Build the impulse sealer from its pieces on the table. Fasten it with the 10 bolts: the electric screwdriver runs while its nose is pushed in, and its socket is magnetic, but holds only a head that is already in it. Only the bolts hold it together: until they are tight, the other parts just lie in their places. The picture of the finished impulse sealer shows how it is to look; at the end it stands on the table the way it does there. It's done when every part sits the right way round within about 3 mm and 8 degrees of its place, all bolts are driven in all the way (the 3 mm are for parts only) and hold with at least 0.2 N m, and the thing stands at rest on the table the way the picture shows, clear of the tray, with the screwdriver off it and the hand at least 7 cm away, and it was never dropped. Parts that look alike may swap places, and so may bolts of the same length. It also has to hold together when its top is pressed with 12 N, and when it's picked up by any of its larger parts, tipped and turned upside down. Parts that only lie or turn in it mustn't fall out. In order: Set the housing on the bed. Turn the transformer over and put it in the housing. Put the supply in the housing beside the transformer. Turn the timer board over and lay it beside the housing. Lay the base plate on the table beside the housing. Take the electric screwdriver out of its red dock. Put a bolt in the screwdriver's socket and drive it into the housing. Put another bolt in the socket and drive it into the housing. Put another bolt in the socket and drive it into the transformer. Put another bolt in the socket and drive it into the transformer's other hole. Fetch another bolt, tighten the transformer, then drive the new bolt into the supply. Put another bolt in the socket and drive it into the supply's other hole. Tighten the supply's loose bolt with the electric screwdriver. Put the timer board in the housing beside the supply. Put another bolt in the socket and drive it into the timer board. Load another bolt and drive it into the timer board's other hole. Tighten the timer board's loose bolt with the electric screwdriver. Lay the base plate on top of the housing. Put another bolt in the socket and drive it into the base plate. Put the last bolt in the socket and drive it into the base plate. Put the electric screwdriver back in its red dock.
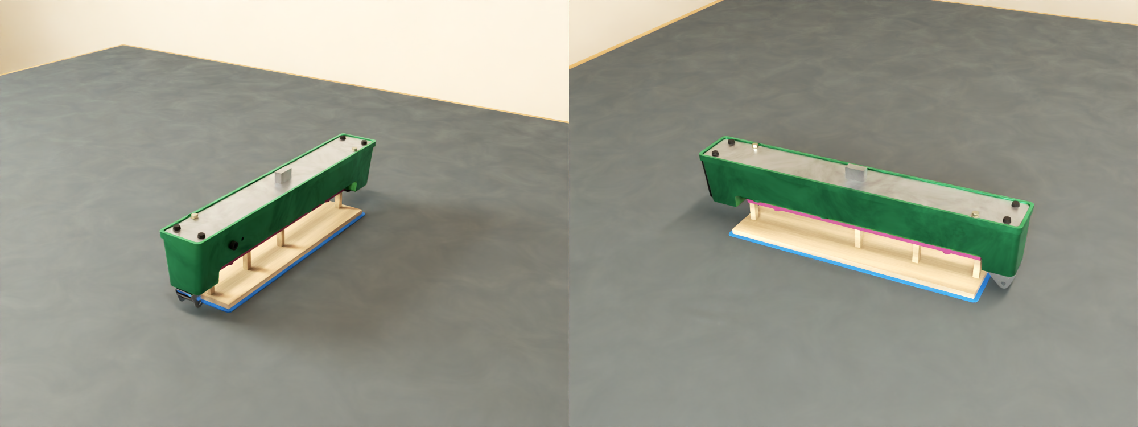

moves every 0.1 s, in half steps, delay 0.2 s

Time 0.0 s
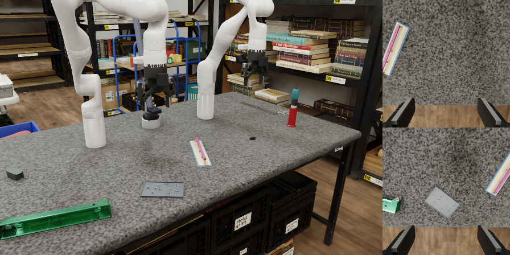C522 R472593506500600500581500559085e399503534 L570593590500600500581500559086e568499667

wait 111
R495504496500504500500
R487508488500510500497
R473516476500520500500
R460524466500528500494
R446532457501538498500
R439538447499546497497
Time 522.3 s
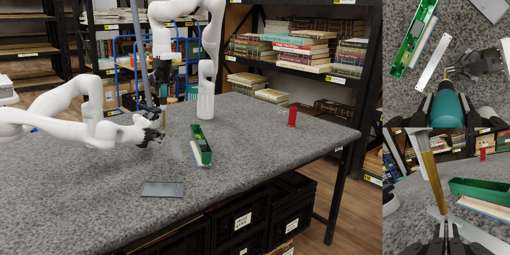C522 R470641565554531578576521439002e350603491 L472596567500600500421500438037e524506625

hold
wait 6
L499500502
L498506504
L497510503
L497510501
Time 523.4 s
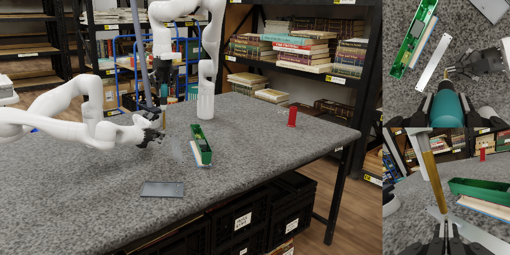C522 R470641565554531578576521439002e350603491 L472596567500600500421500438037e525506625

L500506500
L502504501
L502502501
hold
L500500500
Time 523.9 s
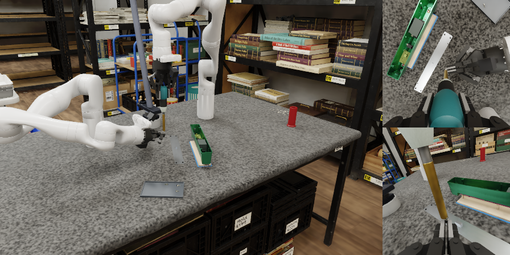C522 R470642565554531578576521439002e350603491 L472598568499600500421499438037e525506625

R500498500
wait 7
L503502499
L503502497
L505502498
L505502498
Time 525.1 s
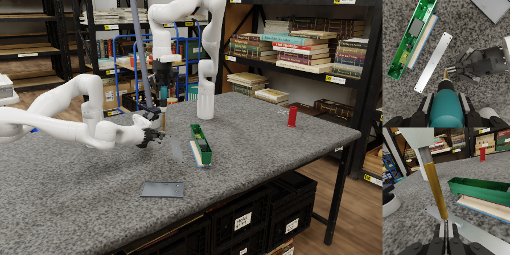C522 R470641565554531578576521439002e350603491 L472599567500600500421499439037e525506625

hold
R500498500496500494500
R500498500489500485500
R501498498485500479500 L500500500
R501498498483500478500 L497500501
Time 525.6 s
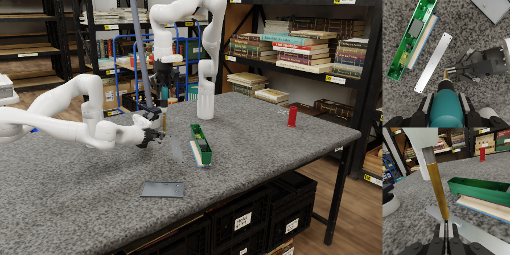C522 R470642565555532578576519438002e350603491 L473599567499600500421499439037e526506625

R501498498485498483500 L497500503501514498500e506510485
L496500500499538497500
R500498500499500497500 L497500501501554498500
L498500499502558501500e516514483
R500500500 L500500500500560500500
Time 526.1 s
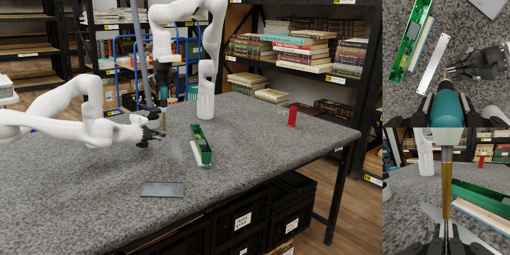C522 R470641565559533574578500438002e347605493 L472599567500600500414500449037e526508623

R500500500503500499500 L500500500500560500500
L499500502500558500500
L500500500502564501500e527526472
L499500502500574500500e541546452
L500500500500554500500
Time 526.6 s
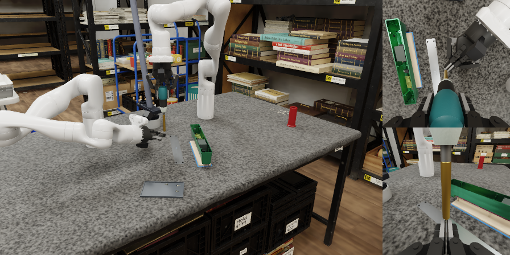C522 R470642565559532574578500438002e346606493 L472599567500600500400500502037e530510620

L501498498502492501500e495498502
L501498498502440501500e463464537
L499498502499422497500e446450554
L499498502499422497500e441454554
L500498500498442499500e456468540
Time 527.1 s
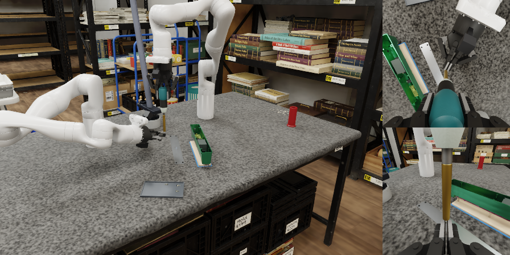C522 R470641565559532574578500438002e346607493 L472599567499600501401499516037e533513617

L500498500500472500500
hold
L500498500500500500500
hold
hold
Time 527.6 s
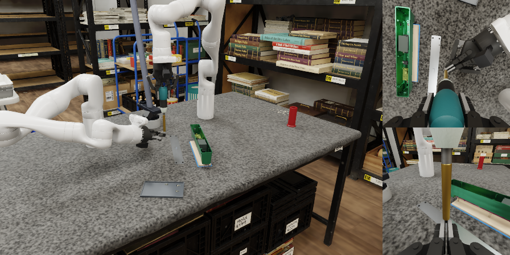C522 R470641565559531574578500438002e346607493 L472599567500600500403500475037e524506625

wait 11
R500500500500500500505
hold
hold
hold
R499500497500500500506
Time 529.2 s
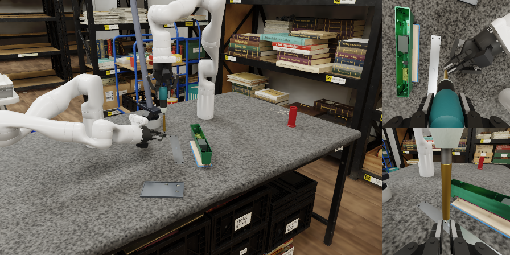C522 R470641565559532574578500438011e346607493 L472599567500600500403500475037e524506625

R494496493
R487490484499502502500
R481484468502504505500 L500492500
R479482457505506513500 L504488502
R492490451514516529500 L521486506500502500500
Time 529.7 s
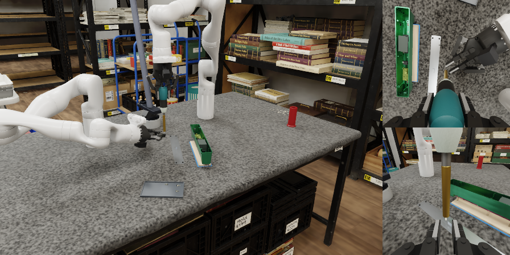C522 R468640563560532574578501437017e344605494 L472599567500600500403500475037e524506625

R506498453522526546495 L545490512500504500500
R515506452526532554500 L572494519500506500500
R518508451527534556496 L587498525500506500500
R517508453529536557500 L595502526500506500500
R518508451527538556500 L595502528500506500500
